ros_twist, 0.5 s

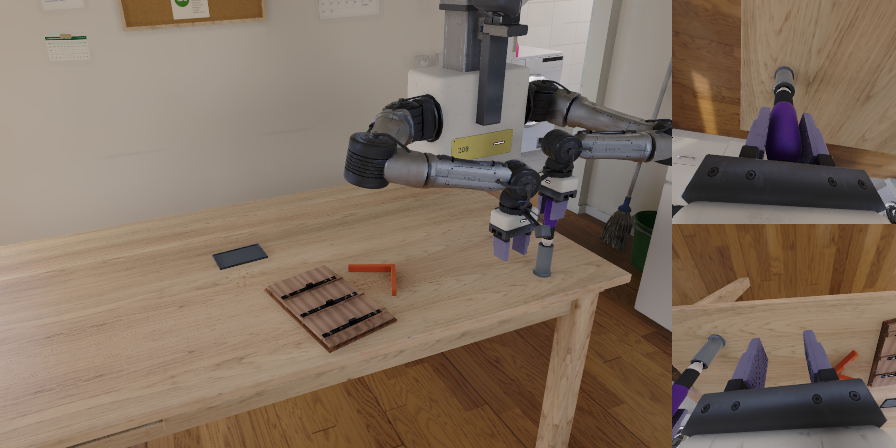R 438 -171 173, 0 0 -100, 8 -100 0, 46. L 338 38 186, 0 -2 -100, -100 -1 0, 34. Base. Camera 1272 -924 763, -84 33 -43, 38 92 -4

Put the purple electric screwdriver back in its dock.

right_twist: {linear: {x: 0.000, y: 0.000, z: 0.000}, angular: {x: 0.00, y: 0.00, z: 0.00}}
right_gripper: {position: 0.046}
left_twist: {linear: {x: 0.001, y: 0.000, z: -0.022}, angular: {x: 0.00, y: 0.00, z: 0.00}}
left_gripper: {position: 0.001}
cmd_vel: {linear: {x: 0.000, y: 0.000}, angular: {z: 0.000}}
